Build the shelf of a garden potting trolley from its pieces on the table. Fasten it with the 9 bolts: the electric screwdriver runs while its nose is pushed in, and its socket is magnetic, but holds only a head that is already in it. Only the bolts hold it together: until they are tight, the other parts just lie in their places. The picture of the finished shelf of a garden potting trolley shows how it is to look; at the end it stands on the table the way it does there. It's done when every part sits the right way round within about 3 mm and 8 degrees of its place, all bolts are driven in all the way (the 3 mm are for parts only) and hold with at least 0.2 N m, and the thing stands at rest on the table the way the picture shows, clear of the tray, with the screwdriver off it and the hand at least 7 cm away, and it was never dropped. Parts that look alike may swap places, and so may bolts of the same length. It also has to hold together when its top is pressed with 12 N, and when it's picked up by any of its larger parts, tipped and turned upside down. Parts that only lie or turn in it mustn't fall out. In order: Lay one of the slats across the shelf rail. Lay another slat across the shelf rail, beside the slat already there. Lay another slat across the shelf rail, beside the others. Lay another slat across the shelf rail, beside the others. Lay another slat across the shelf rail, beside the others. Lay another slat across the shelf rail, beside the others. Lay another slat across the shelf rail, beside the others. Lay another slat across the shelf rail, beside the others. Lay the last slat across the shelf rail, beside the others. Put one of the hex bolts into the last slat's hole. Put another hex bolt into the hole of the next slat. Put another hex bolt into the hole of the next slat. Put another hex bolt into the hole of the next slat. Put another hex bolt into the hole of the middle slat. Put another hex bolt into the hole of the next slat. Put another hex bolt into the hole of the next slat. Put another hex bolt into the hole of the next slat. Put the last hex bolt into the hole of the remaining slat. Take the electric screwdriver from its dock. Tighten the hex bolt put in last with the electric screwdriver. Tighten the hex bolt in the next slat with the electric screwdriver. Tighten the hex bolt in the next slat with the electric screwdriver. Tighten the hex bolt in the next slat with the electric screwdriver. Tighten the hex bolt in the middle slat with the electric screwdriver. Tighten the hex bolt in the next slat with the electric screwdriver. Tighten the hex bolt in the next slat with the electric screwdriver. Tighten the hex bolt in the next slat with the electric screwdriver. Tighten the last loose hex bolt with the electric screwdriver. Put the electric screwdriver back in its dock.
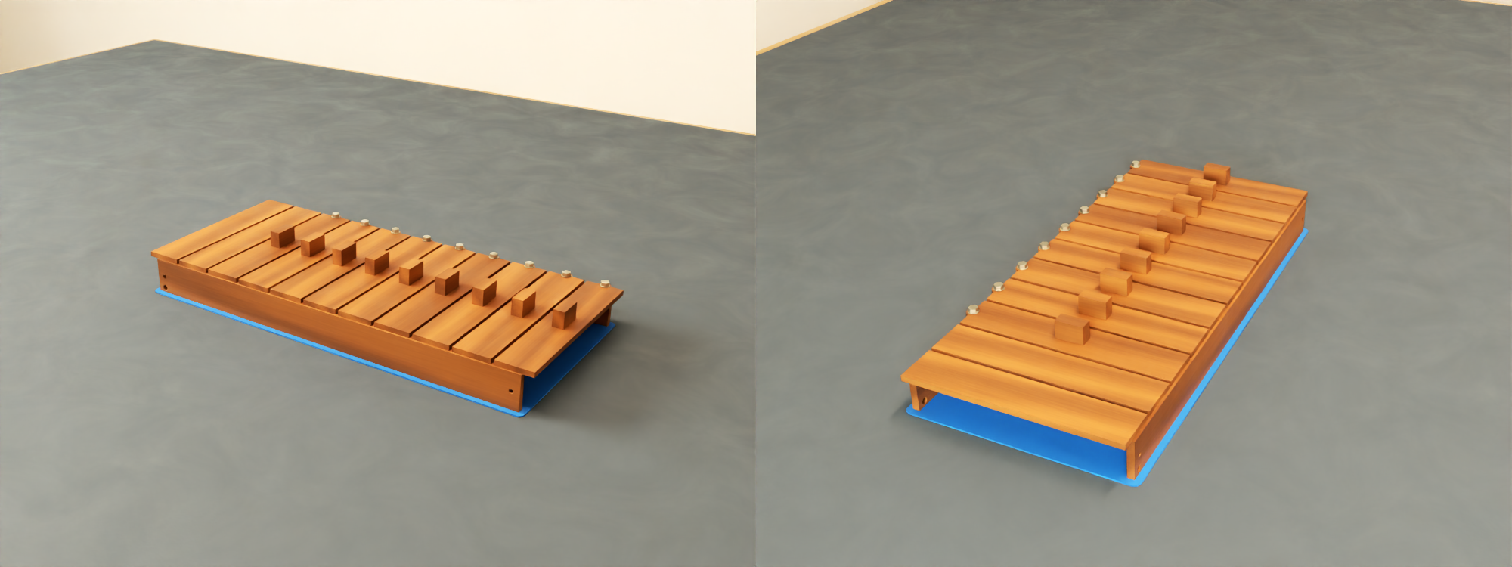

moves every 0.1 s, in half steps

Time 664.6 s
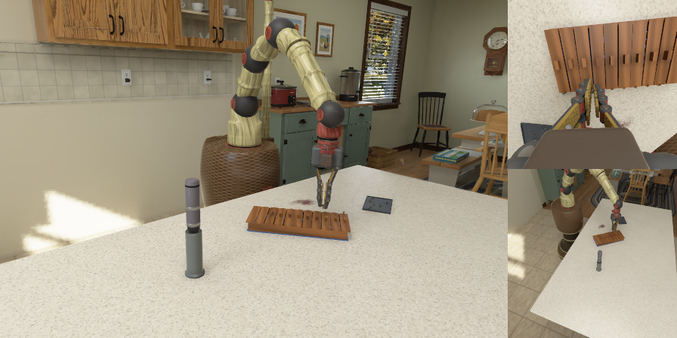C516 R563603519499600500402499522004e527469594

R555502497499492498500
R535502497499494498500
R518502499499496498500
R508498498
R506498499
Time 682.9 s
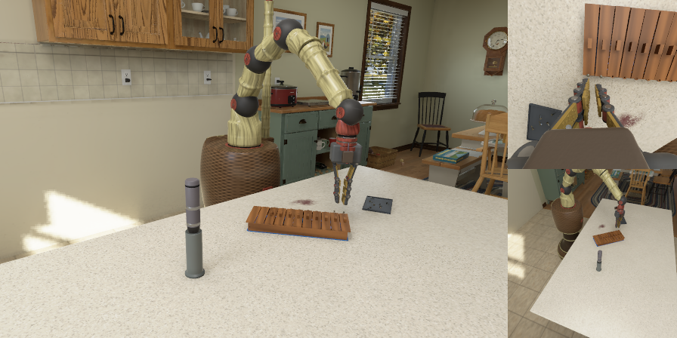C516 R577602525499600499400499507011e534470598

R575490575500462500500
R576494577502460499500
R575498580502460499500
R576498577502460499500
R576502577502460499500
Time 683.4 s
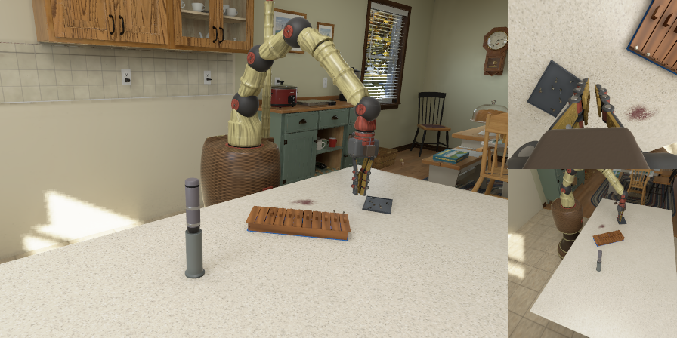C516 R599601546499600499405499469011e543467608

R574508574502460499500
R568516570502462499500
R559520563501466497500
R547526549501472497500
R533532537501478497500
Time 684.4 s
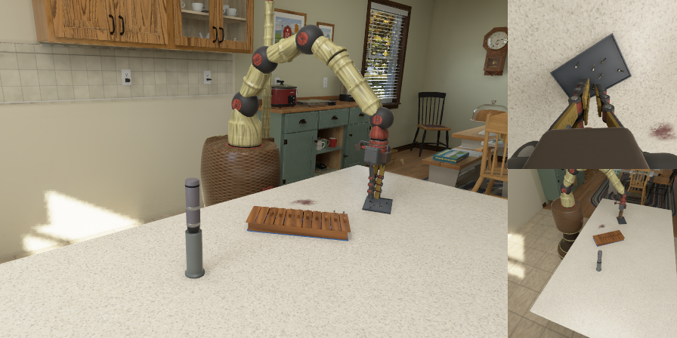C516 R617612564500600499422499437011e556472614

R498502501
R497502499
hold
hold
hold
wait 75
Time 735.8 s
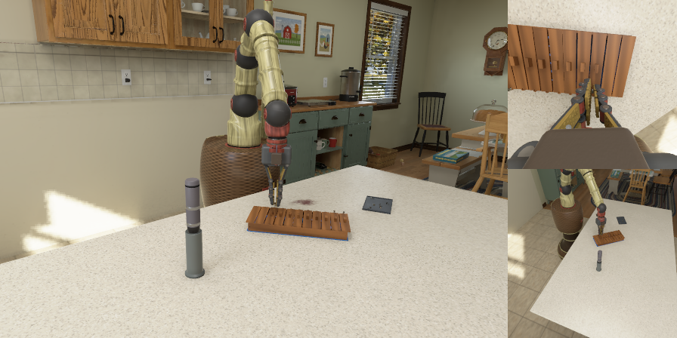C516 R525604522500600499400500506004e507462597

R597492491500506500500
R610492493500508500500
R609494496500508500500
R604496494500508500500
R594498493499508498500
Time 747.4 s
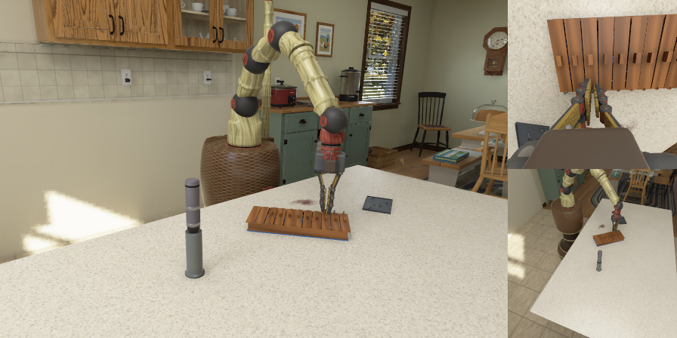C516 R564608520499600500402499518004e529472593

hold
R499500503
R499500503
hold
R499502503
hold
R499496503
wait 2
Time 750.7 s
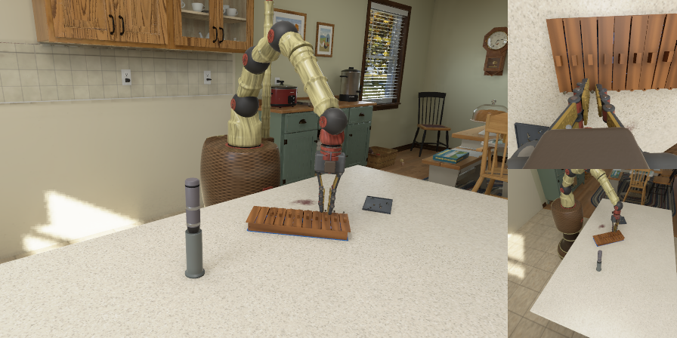C516 R564608520499600500402499518012e529472593

hold
hold
R501486502
R502474504
R519466515499494498500
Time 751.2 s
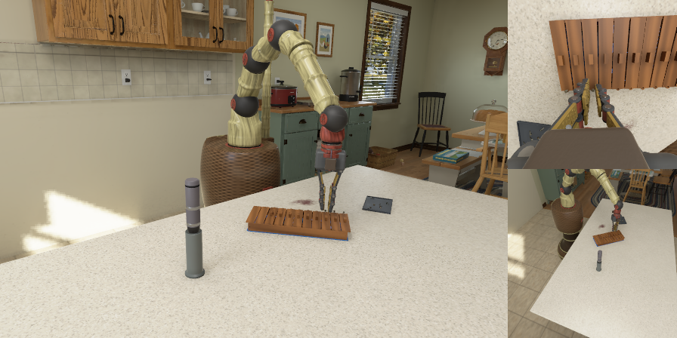C516 R564606520499600500402499518011e529471593

R544468531499488498505
R573474547500482500500
R591484555501478502500
R598490559500474500500
R598494559500474500500
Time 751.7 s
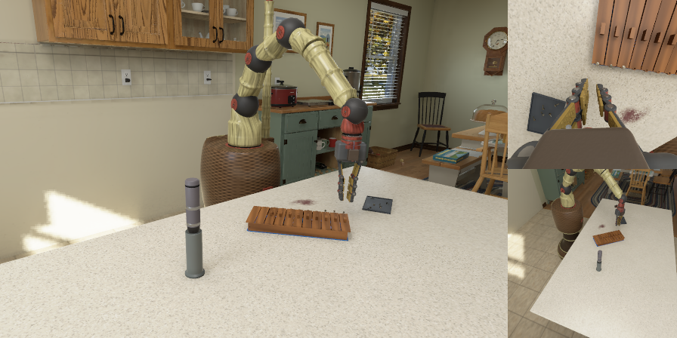C516 R585602532499600499400499499016e536469601

R595496558499474498497
R597498557501474497500
R595502558502476499500
R594506556502476499507
R589512554499478498500
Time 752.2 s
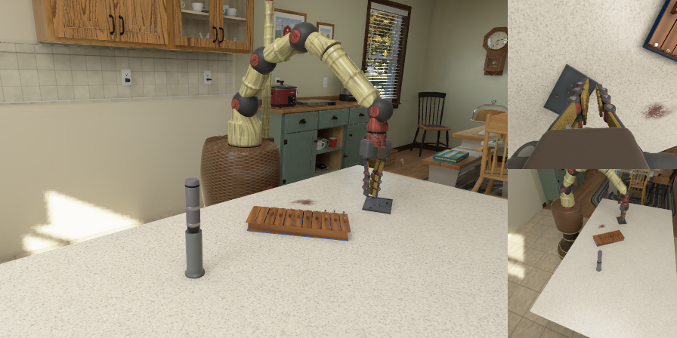C516 R610603547499600500403499477013e549471607

R579518550501480497500
R561524542501484497500
R543534529501488497500
R523530517499492498500
R508522507
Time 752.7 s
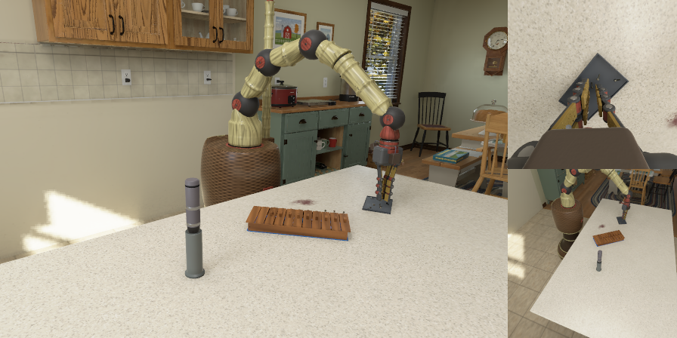C516 R622610555499600499406499467013e558477610

R500508500
R497506499
hold
R496502502
R498500501
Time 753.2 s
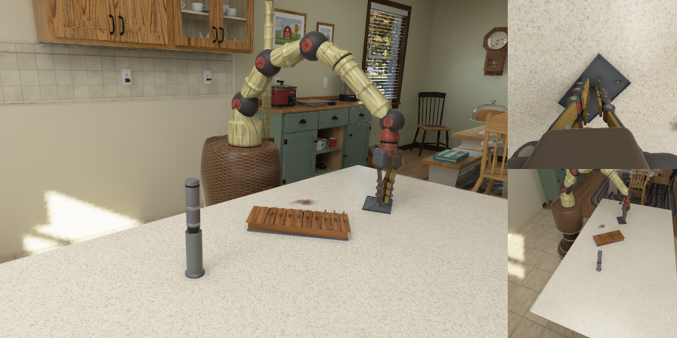C516 R622612555500600499406499467013e559478609

hold
R497498499
hold
hold
hold
hold
R498496501
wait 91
R497498499500498500500
R496500500502496499500
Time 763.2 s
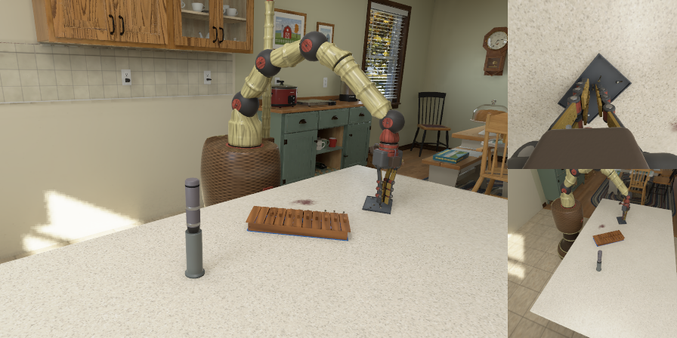C516 R623613555500600499406499466013e559479609

R496504500502494499500
R496504500500494500500
R497506499500494500500
R497504499500494500500
R497504499500494500500
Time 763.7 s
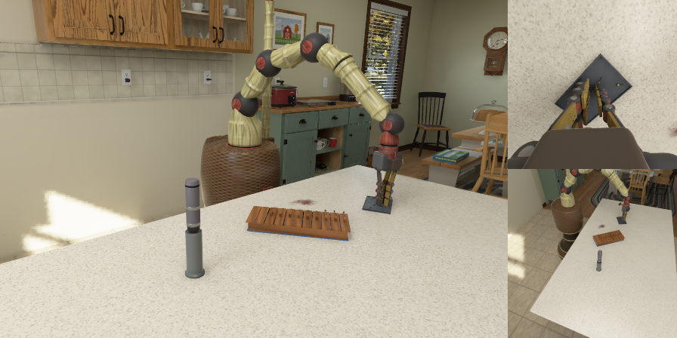C516 R622615554500600500408500461013e560480608

R498504501
R498502501
hold
R497496499499500498494
hold
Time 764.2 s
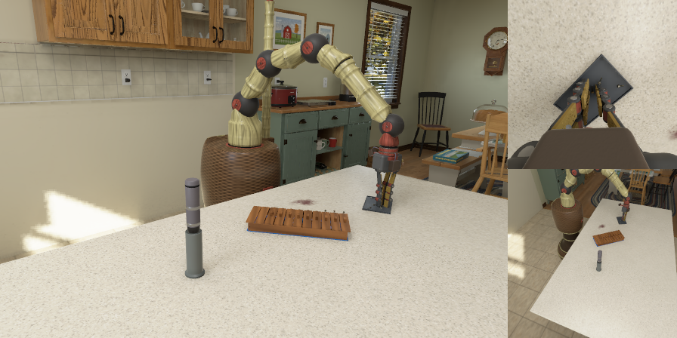C516 R622616554500600500408500460013e560481608

hold
hold
hold
hold
R498496501500500500497
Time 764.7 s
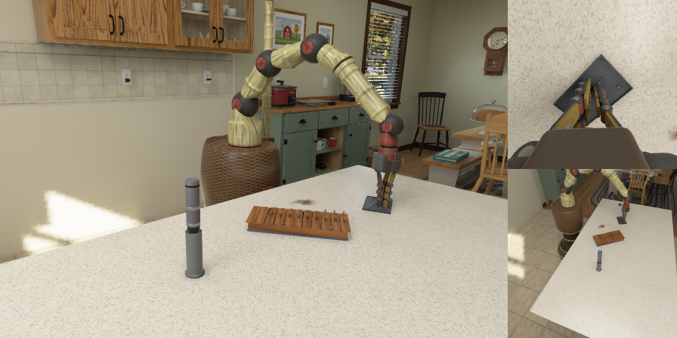C516 R622616554500600499408500460007e560481608

hold
hold
hold
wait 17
R497494499
R497484499
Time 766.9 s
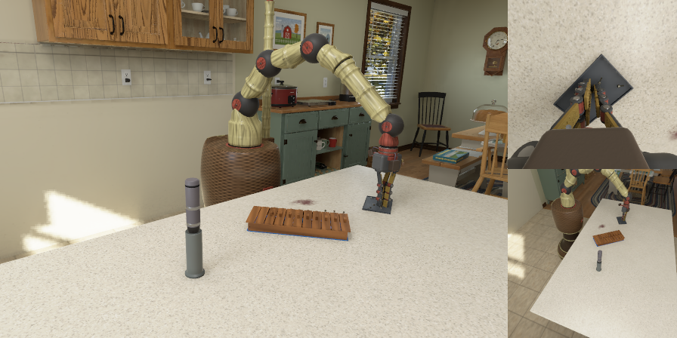C516 R622616554500600499408500460006e560481608

R493468499
R478448496500502500500
R457438492500504500500
R429446482502508499500
R409460474502512499500
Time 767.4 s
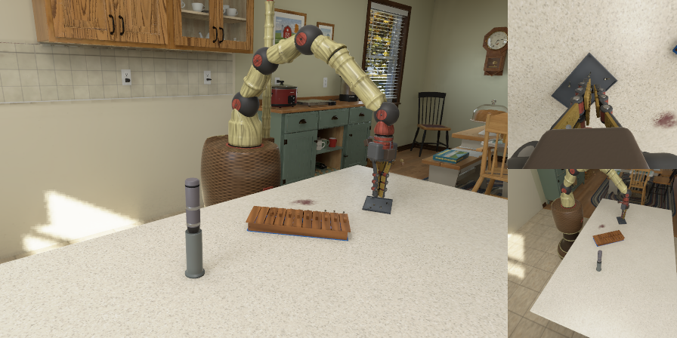C516 R615605552500600499407500462006e553472610

R395476470500514500500
R392484472500514500500
R390492473501516502500
R391494470501516502500
R393498469501516502500
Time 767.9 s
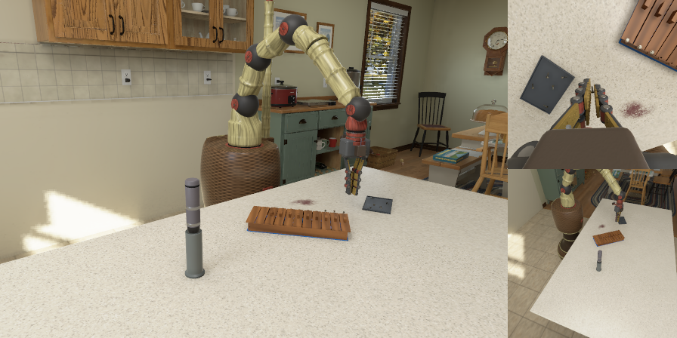C516 R588602545501600500403501475006e538464608

R394498468500518500500
R394496468498518501500
R393496471498518501500
R393496471501518502500
R393498471501518502500
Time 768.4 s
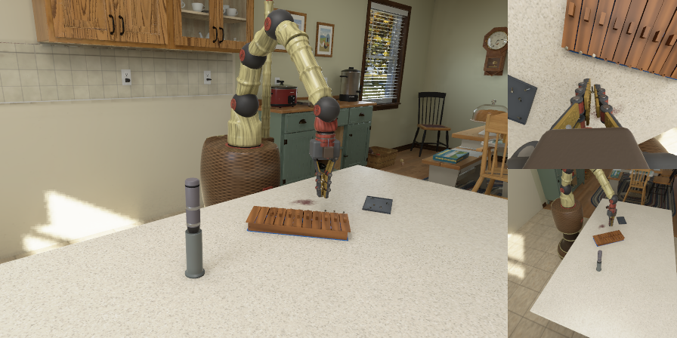C516 R564602538502600499401502489006e524461605

R393498469501520502500
R391498470498520501500
R393498469498520501500
R398500471498518501500
R406506473501518502500
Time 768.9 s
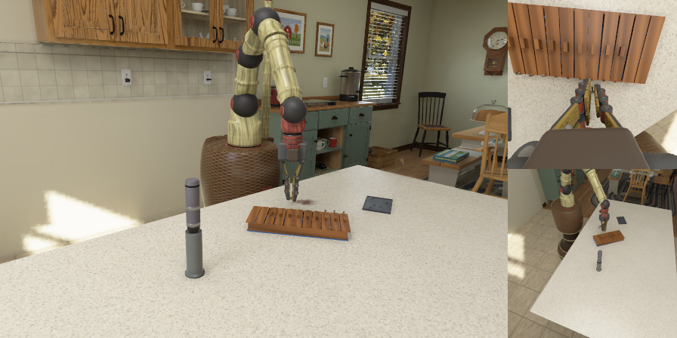C516 R534602529502600500400502507006e512460602

R418510478501516502500
R434514483499512503500
R452514487498508501500
R474512494
R490510499498502501500
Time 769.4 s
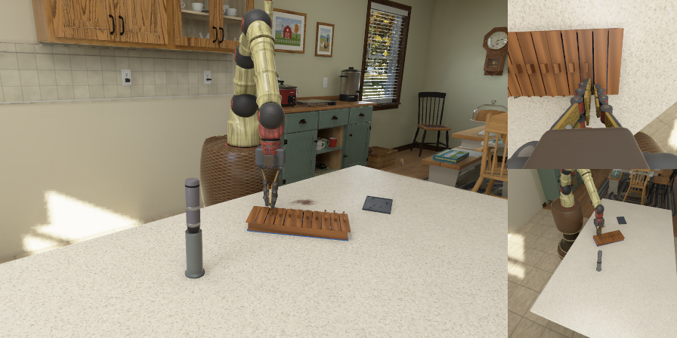C516 R519606524502600500401502517006e505462597

R498506501
R500504504
R497500504
R497500504
R498498501
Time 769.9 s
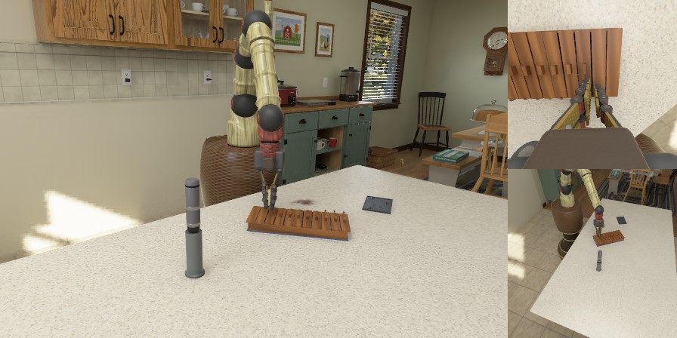C516 R518608524502600499402502517006e505463597

hold
hold
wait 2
R499498503
hold
hold
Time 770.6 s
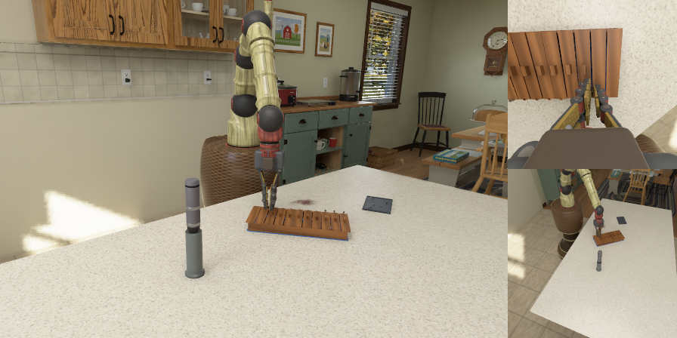C516 R518608524502600499402502517006e505463597

hold
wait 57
R502498504500504500500
R502502504500506500500
R500502504500506500500
hold
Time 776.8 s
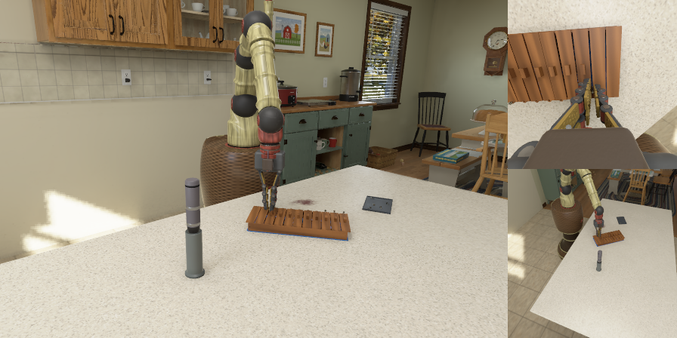C516 R518609524501600499402502521006e505464596

hold
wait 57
R501496502500500500504
hold
hold
hold
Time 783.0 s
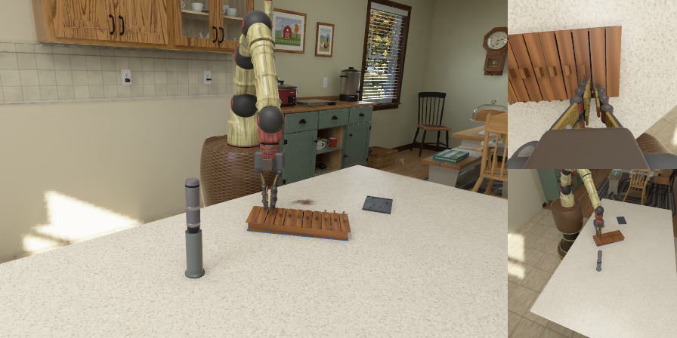C516 R518609524502600499402502521008e505464596

hold
hold
hold
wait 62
R501496502500490500500
R500496500500476500500
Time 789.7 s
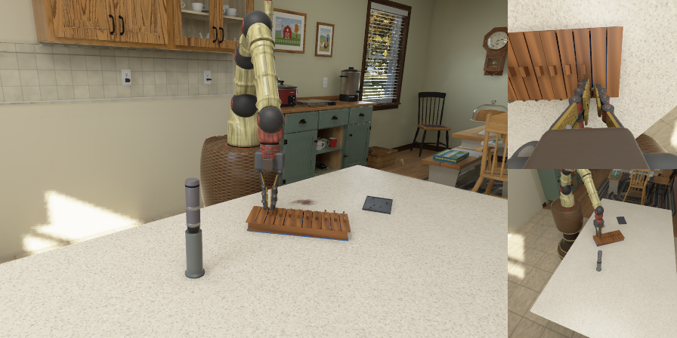C516 R518609524502600500401502516010e505464596

R500496500498466501500
R502496499498464501500
R502496499498464501500
R501496497500464500500
R500498500500472500500
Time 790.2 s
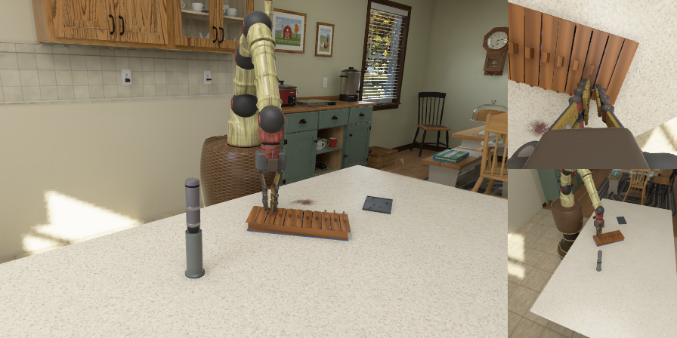C516 R518609523501600500401501485010e505464596

R500498500500486500500
hold
R501498502
R499500503
R499502503
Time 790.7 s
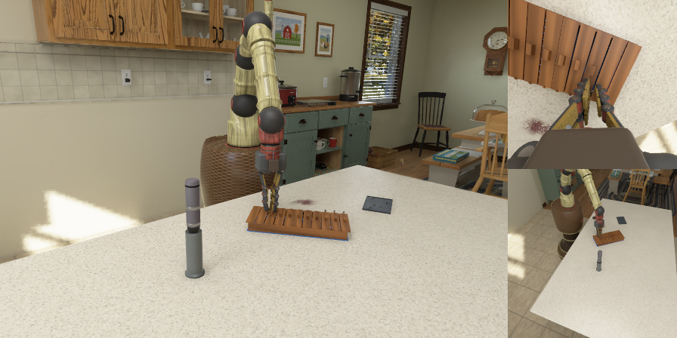C516 R518609523501600500402501482010e505464595

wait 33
R499500503500500500497
hold
hold
hold
hold
R502500504
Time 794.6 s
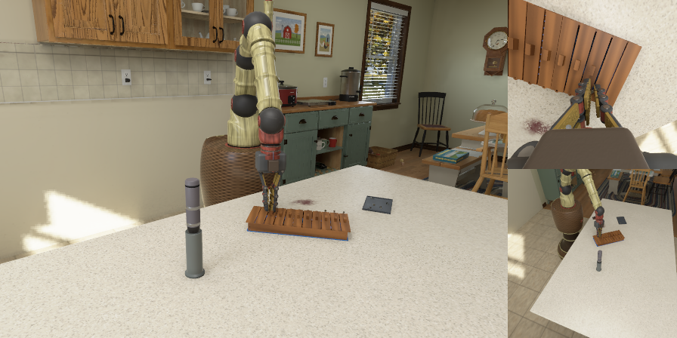C516 R519609523501600500402501482005e505465595

hold
R499498503500500500497
hold
hold
hold
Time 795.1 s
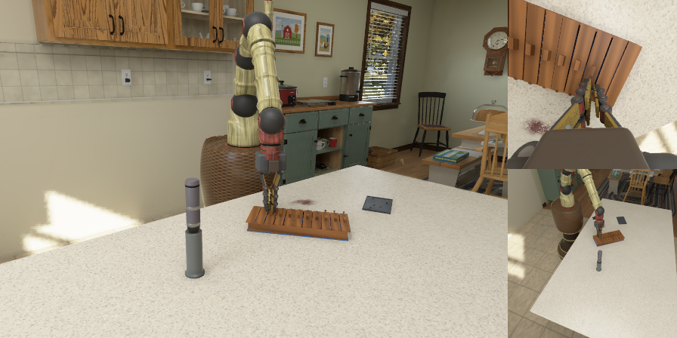C516 R519609523501600500402501482005e505465595

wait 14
R499496503
R499490503
R500482504
R499476503
R499474503
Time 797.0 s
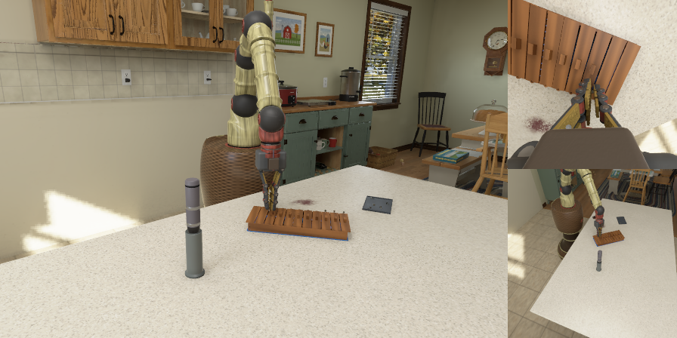C516 R519608523501600500402501482004e505463596

R499478503
R510480501498502501500
R525484500500506500500
R546486498500512500500
R567490498500516500500
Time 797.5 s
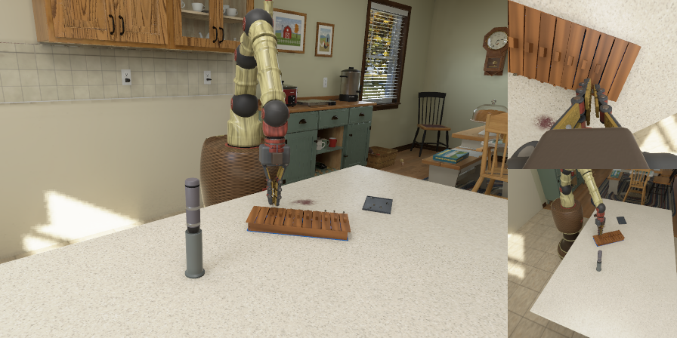C516 R521604523501600500401501484004e507462598

R584492496500522500500
R596492493500524500500
R596496493500524500500
R588498495500522500500
R576498498500520500500
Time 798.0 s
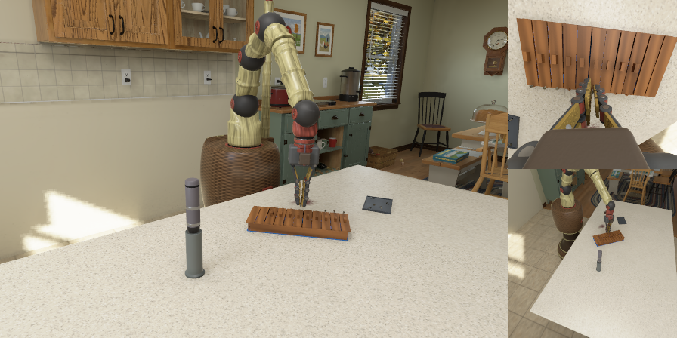C516 R546603521500600500400500506004e518465596

R563500498500518500500
R546504500500514500500
R526504502499510498500
R513500500499506498500
R505500502499504498500
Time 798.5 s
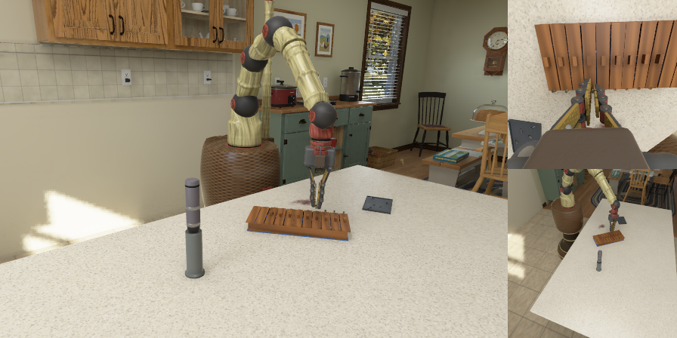C516 R556604520499600500401500517004e524468595

R504500503
R504500503
hold
R501498502
R501498502
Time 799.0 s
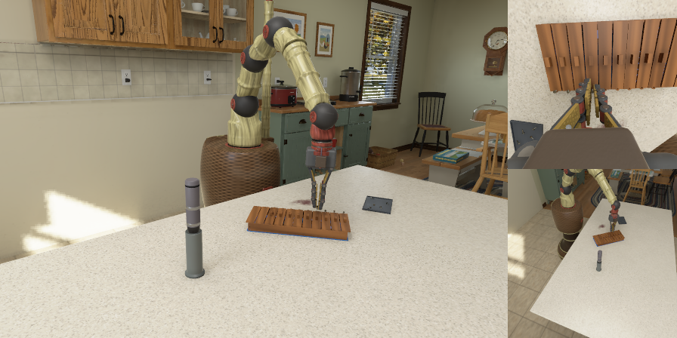C516 R557605520500600500402500518004e524469595

hold
hold
R499496503
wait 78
R498498505
R499500507501500502500
R499500507
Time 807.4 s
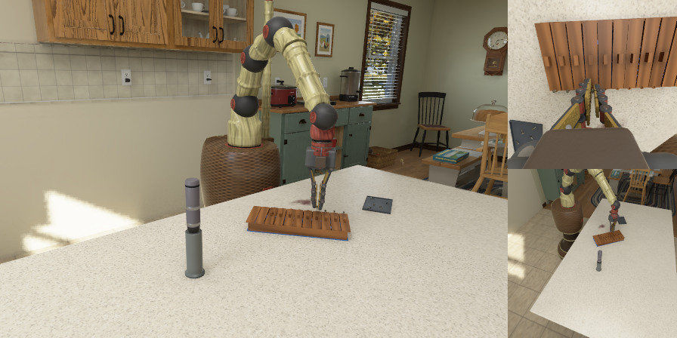C516 R557605521500600500402500518004e525469595

R500500504
R499500503
R499500503
R498502501
hold
